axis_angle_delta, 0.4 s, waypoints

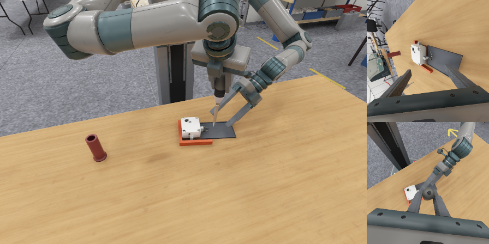R 562 -46 272, -36 34 -87, 71 71 -2, 32. L 511 13 79, 8 -74 -67, -1 67 -74, 112. Base. Camera 994 -313 589, -69 23 -69, 32 95 0

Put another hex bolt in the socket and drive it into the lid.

right position: -6.5 -2.7 -0.2; rotation: -0.69 0.72 -0.02 8.9; gripper: 2.3
left position: -0.2 0.3 -0.6; rotation: 0.02 0.85 0.53 33.8
base: 0.0 0.0 0.0
